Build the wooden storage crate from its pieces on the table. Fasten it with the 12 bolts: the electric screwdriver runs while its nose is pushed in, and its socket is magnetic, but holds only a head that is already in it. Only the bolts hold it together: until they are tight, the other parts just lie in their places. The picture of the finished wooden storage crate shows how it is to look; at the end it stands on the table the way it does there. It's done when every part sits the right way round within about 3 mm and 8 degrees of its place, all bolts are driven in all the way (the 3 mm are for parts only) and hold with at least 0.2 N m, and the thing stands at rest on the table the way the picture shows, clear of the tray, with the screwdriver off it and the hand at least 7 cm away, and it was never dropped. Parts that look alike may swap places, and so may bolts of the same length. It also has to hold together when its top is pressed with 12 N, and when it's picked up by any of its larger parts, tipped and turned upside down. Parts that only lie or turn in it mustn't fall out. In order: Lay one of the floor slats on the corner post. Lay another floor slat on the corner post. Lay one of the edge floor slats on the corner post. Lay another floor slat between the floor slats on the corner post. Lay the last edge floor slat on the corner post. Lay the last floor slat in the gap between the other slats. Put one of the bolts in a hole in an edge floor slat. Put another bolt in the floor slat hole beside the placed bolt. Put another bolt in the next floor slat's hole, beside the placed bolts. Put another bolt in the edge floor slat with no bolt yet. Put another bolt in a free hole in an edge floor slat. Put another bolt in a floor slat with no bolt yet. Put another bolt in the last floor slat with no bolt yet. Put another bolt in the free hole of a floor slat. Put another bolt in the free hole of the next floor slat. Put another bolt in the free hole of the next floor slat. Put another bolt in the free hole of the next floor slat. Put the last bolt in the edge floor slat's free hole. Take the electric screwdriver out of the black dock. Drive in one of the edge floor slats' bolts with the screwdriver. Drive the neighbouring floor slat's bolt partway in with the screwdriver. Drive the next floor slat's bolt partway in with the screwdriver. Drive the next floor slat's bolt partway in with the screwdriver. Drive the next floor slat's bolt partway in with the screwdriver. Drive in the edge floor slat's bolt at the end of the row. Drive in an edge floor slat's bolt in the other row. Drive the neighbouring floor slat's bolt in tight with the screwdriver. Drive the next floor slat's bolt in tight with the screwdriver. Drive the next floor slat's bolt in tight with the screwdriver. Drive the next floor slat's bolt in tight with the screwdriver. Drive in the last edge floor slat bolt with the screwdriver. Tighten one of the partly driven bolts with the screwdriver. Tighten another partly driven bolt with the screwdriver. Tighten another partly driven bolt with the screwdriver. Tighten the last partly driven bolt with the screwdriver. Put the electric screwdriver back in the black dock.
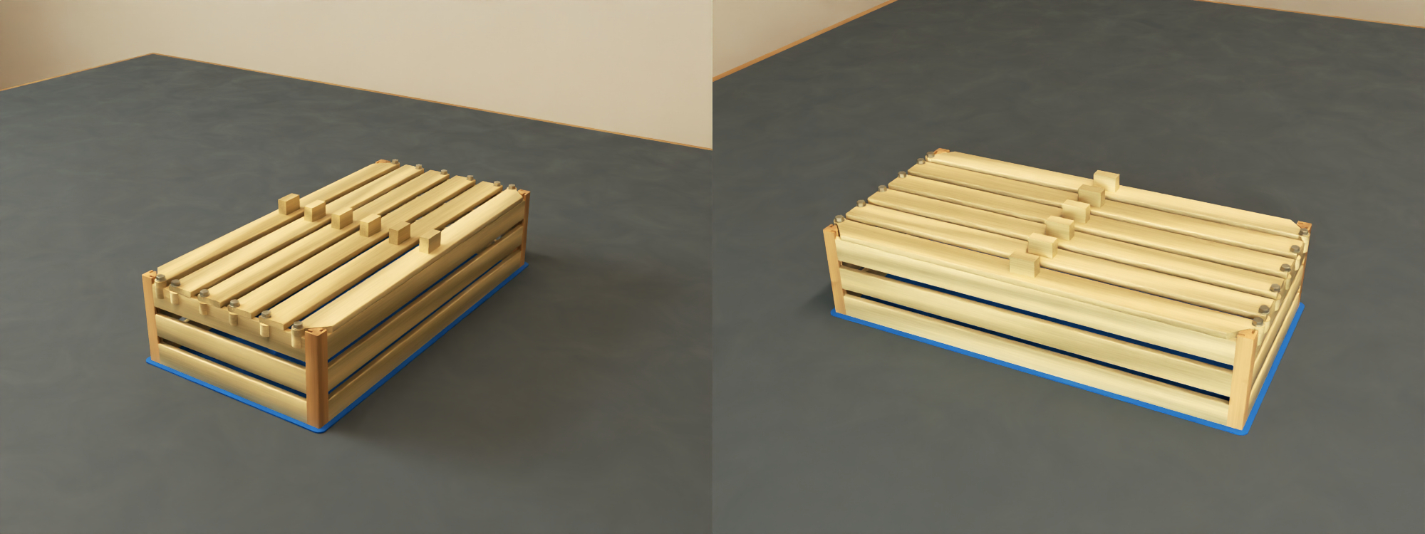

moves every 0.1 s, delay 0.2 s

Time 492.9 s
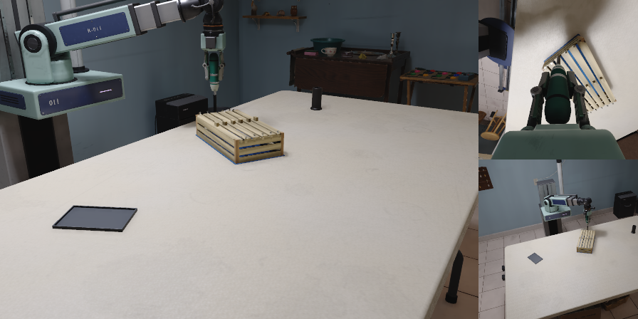C520 R475559622498600505599503484030e454508621

hold
hold
hold
hold
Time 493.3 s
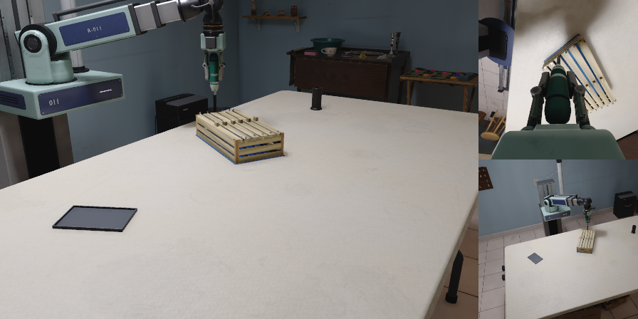C520 R475559622498600505599503484030e454508621

hold
hold
hold
hold
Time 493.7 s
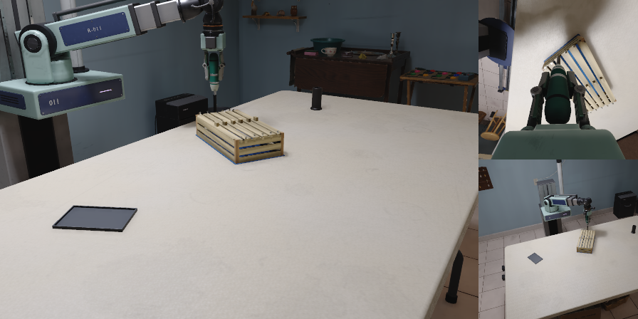C520 R475559622498600505599503484030e454508621

hold
hold
hold
hold
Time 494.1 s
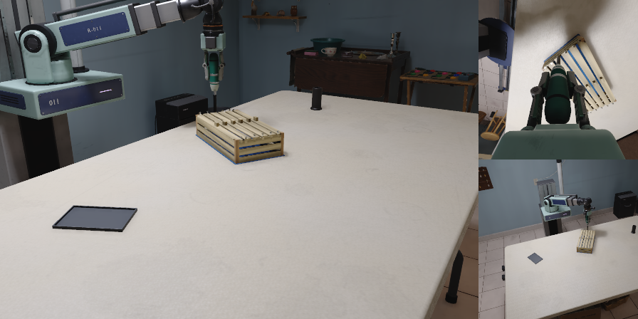C520 R475559622498600505599503484030e454508621

hold
hold
hold
hold
